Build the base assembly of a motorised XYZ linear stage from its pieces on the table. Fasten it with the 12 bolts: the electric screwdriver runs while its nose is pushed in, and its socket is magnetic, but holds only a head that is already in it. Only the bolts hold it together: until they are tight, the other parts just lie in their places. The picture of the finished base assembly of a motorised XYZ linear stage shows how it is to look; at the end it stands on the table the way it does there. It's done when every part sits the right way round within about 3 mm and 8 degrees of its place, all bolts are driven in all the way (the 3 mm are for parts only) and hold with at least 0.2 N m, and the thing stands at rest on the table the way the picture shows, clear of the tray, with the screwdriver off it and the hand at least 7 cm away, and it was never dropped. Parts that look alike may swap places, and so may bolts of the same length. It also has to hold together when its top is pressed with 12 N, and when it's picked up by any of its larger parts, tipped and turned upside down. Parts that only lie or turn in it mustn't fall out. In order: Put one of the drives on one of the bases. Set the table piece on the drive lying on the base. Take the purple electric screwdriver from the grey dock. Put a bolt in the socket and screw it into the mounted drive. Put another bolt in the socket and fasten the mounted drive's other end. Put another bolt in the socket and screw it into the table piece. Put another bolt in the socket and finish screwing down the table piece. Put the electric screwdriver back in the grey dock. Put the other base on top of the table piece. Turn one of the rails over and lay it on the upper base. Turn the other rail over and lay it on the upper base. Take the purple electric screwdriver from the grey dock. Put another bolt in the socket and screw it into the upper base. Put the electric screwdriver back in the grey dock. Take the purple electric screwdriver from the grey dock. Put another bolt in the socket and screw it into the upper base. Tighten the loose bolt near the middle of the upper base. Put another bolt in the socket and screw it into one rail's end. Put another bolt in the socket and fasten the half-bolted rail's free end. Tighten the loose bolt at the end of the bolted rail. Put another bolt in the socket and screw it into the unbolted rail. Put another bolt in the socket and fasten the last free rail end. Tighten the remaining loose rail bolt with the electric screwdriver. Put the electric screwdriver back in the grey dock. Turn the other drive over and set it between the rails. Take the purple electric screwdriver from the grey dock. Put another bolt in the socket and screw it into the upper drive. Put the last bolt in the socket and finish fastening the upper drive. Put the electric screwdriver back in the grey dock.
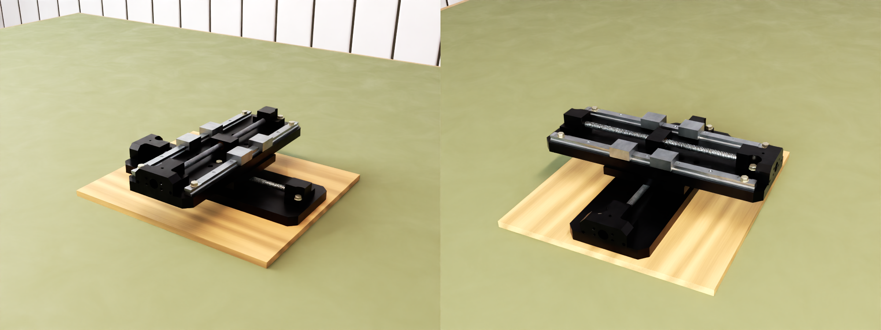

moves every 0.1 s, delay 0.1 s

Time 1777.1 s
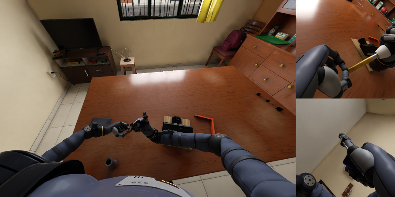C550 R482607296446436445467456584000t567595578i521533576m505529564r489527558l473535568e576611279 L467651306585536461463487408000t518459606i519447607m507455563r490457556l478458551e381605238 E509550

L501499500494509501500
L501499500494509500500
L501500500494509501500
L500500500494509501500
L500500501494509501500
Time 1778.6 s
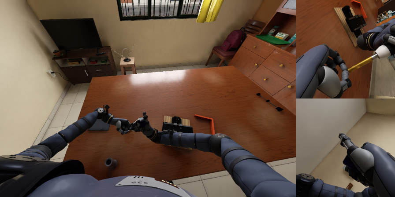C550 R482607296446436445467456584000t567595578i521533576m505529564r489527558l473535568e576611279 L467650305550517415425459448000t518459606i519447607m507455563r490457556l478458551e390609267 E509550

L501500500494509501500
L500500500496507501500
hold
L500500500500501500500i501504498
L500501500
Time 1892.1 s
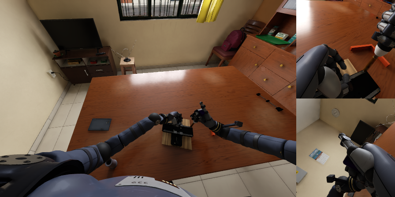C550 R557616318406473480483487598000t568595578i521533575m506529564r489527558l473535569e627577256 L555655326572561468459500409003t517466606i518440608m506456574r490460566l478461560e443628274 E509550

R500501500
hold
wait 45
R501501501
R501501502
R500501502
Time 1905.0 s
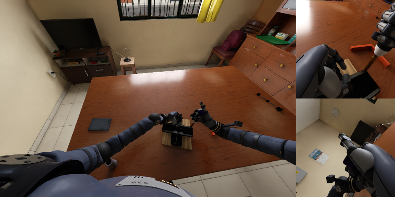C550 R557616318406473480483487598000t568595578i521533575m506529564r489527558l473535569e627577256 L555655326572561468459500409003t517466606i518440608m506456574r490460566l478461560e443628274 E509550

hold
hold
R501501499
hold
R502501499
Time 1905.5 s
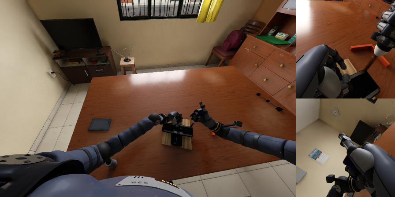C550 R557616318406474480483487598000t568595578i521533575m506529564r489527558l473535569e627577256 L555655326572561468459500409003t517466606i518440608m506456574r490460566l478461560e443628274 E509550

hold
hold
hold
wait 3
R501500501
hold
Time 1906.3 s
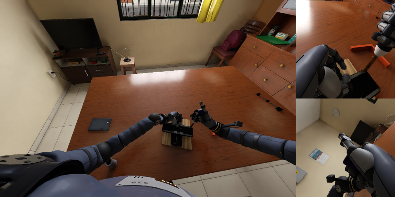C550 R557616318406473480483487598000t568595578i521533575m506529564r489527558l473535569e627577256 L555655326572561468459500409003t517466606i518440608m506456574r490460566l478461560e443628274 E509550

R501499502
R501498502
R501496501
hold
R500496500
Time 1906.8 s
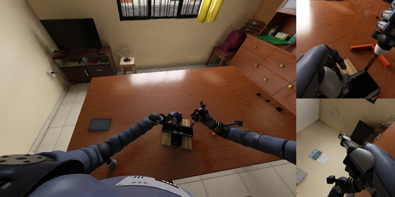C550 R558616319406473481484488598000t568595578i521533575m506529564r489526558l473535569e627577256 L555655326572561468459500409003t517466606i518440608m506456574r490460566l478461560e443628274 E509550

hold
hold
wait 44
R499500500
R498500501
hold
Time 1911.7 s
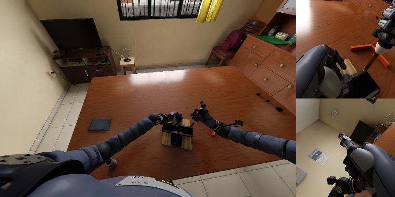C550 R557615319406473481484488598000t568595578i521533575m506529564r489526558l473535569e628577256 L555655326572561468459500409003t517466606i518440608m506456574r490460566l478461560e443628274 E509550

R498499500
hold
hold
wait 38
R500501500
hold
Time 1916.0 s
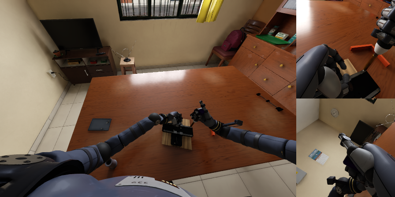C550 R557615319406473481484488598000t568595578i521533575m506529564r489526558l473535568e627577256 L555655326572561468459500409003t517466606i518440608m506456574r490460566l478461560e443628274 E509550

R499502499
R499502499
R499502500
R499501500
hold
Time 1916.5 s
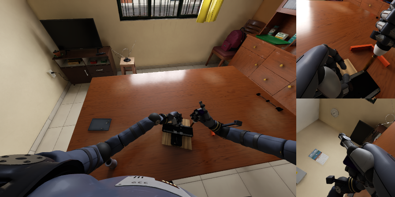C550 R557616319406473481484488598000t568595578i521533575m506529564r489526558l473535569e627577256 L555655326572561468459500409003t517466606i518440608m506456574r490460566l478461560e443628274 E509550

R500502500
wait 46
R501501500
hold
R502501501
R502502501
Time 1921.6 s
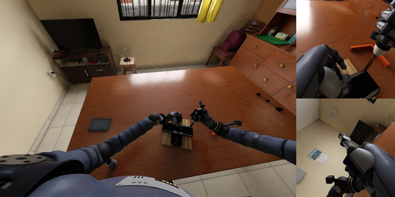C550 R557616319405474481483488598000t568595578i521533575m506529564r489526558l473535569e627577256 L555655326572561468459500409003t517466606i518440608m506456574r490460566l478461560e443628274 E509550

hold
R501501500
R502501500
hold
hold
hold
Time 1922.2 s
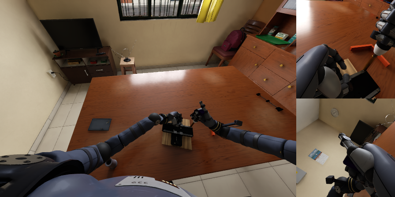C550 R557616319406474481483488598000t568595578i521533575m506529564r489526558l473535569e627577256 L555655326572561468459500409003t517466606i518440608m506456574r490460566l478461560e443628274 E509550

hold
hold
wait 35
R500501500
R498501499
R496501499
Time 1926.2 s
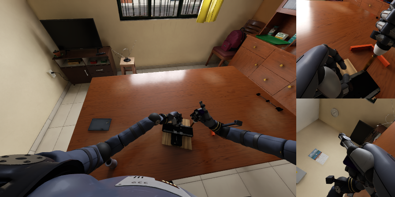C550 R557616319405474481483488598000t568595578i521533575m506529564r489526558l473535569e627577256 L555655326572561468459500409003t517466606i518440608m506456574r490460566l478461560e443628274 E509550

hold
R498501500
hold
hold
R501501501
R502500501
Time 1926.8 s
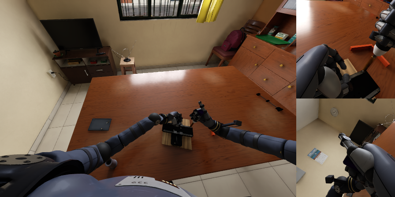C550 R556616319405475481483488598000t568595578i521533576m506529564r489526558l473535569e627577256 L555655326572561468459500409003t517466606i518440608m506456574r490460566l478461560e443628274 E509550

R503500500
R503500500
R502501501
hold
R499501501
R498501501
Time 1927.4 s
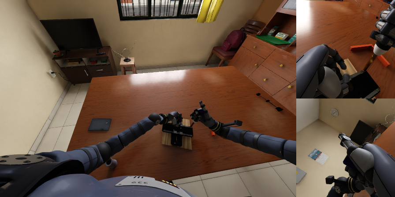C550 R557616319406474481483488598000t568595578i521533575m506529564r489526558l473535569e627578256 L555655326572561468459500409003t517466606i518440608m506456574r490460566l478461560e443628274 E509550

R497501502
hold
hold
R500501500
R501501500
R502501500
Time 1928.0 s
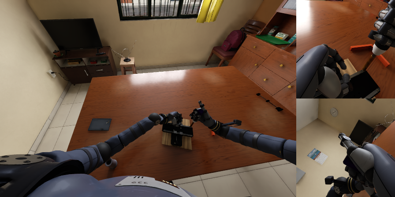C550 R557616320405474481484488598000t568595578i521533576m506529564r489526558l473535569e627577257 L555655326572561468459500409003t517466606i518440608m506456574r490460566l478461560e443628274 E509550

hold
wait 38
R500502499
R499503497
R499504497
R499504498
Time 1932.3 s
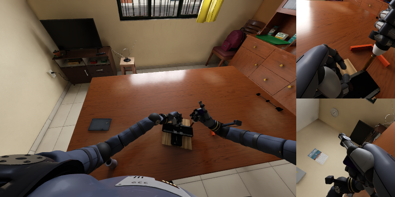C550 R557617319405474481483488598000t568595578i521533576m506529564r489526558l473535568e627578256 L555655326572561468459500409003t517466606i518440608m506456574r490460566l478461560e443628274 E509550

R499505499
R500505500
hold
hold
R500504500
